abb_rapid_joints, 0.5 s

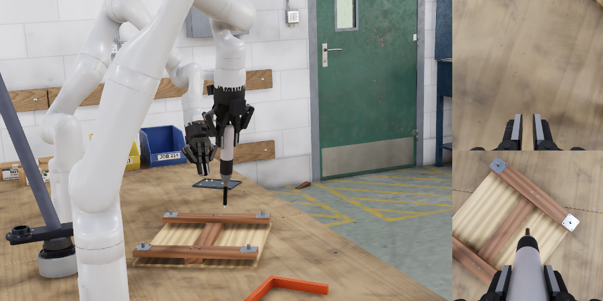R joints -6 25 -52 92 9 61 54, 427 -42 283, 0 27 -96, 99 15 5, 32. L joints -28 38 -7 99 -19 53 108, 492 404 103, 0 -36 -93, -95 -28 11, 10. Camera -75 -1509 584, 31 93 -21, 94 -33 -5
T_ROB_R: MoveAbsJ [-6.4,25.2,-52.0,91.7,9.0,61.5,54.3], vmax, fine, tool0;
T_ROB_R: g_MoveTo 31.7;
T_ROB_L: MoveAbsJ [-27.9,37.8,-6.9,99.3,-19.2,53.1,107.8], vmax, fine, tool0;
T_ROB_L: g_MoveTo 10.2;

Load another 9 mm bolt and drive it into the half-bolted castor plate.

T_ROB_R: MoveAbsJ [-10.5,23.0,-49.4,91.2,15.6,72.4,62.7], vmax, fine, tool0;
T_ROB_R: g_MoveTo 0.0;
T_ROB_L: MoveAbsJ [-18.1,43.8,6.4,84.4,-11.2,55.5,87.9], vmax, fine, tool0;
